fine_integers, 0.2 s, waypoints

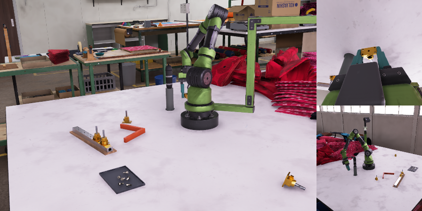R -263 -134 55, 20 7 -98, -36 93 0, 42. Camera 1451 399 540, -89 -36 -29, -37 93 -4
-26340,-13426,5538,-5445,28834,507,4239

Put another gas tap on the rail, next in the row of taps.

-26573,-13278,8686,-5468,28920,485,3238
